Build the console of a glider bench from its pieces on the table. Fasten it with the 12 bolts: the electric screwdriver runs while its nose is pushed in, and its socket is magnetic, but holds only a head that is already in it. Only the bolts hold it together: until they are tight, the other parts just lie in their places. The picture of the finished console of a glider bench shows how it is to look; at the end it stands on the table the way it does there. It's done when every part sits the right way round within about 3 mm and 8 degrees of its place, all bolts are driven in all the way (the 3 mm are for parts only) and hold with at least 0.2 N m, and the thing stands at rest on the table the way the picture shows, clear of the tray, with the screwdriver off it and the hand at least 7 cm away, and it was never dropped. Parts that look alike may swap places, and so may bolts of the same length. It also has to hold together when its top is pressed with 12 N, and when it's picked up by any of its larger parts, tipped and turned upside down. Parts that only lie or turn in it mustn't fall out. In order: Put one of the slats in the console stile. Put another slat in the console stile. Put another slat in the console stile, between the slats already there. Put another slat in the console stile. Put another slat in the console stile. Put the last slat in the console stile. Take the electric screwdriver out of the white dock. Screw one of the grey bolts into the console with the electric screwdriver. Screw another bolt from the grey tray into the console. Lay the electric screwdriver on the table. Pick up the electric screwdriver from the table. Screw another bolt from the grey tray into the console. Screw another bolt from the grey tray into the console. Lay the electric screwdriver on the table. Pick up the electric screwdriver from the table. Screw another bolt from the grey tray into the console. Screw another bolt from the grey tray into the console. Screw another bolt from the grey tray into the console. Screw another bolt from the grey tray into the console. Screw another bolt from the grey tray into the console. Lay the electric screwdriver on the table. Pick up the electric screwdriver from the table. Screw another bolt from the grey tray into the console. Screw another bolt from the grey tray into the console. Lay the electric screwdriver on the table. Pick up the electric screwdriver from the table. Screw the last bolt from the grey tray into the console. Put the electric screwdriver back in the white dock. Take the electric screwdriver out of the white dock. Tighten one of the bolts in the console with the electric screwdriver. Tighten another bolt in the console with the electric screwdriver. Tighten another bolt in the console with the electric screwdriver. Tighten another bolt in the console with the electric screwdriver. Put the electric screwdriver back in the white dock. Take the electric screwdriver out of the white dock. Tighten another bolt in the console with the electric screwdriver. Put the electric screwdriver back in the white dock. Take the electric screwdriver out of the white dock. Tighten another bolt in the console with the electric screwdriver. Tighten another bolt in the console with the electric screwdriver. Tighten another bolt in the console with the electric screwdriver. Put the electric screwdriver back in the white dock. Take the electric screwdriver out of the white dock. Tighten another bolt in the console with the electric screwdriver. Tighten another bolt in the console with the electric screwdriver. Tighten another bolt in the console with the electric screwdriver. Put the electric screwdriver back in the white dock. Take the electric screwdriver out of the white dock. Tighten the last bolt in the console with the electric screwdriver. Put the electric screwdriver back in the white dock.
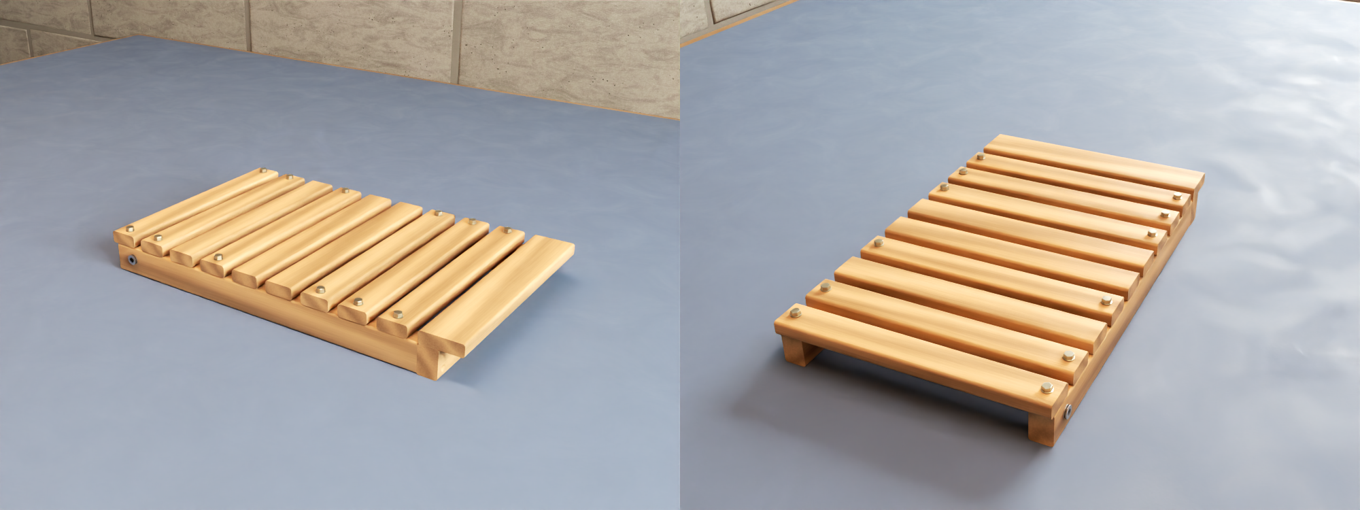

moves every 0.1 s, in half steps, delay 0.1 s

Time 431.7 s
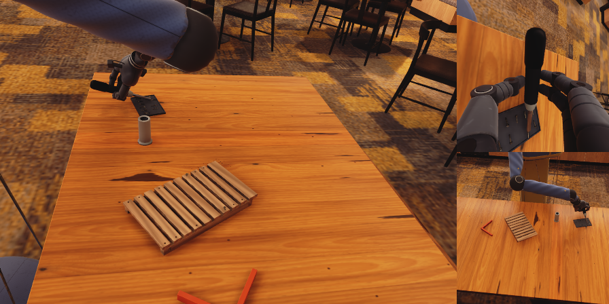C536 R415659558448577537484449585023t500476676i515521678m485521678e486560426

R503500503
R501502502
R500500500
hold
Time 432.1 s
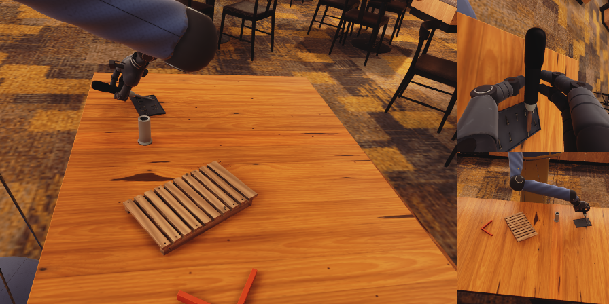C536 R416660558448577537484449585023t500476676i515521678m485521678e486560426

hold
hold
hold
hold
hold
